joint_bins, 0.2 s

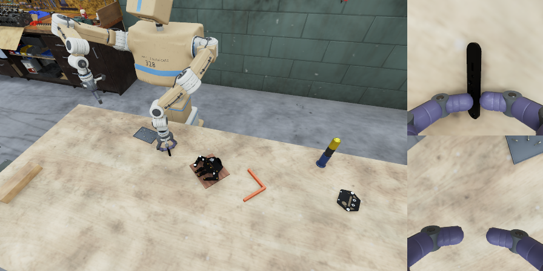R joints 129 34 -120 109 -73 27 106, 382 -271 252, 0 0 -100, 58 81 0, 21, tips 0 -19 130, 0 19 131. L joints 89 1 -127 68 -54 11 -71, 431 127 2, 0 -1 -100, 60 -80 1, 6, tips 0 13 129, 0 -10 128. Torso joints 492. Base. Camera 1062 582 916, -64 -23 -73, -29 96 -5

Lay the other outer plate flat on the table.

128 128 128 128 128 128 128 44 128 128 128 128 128 128 128 128 128 128 128 128 128 7 128 127 127 128 131 127 128 128 128 128
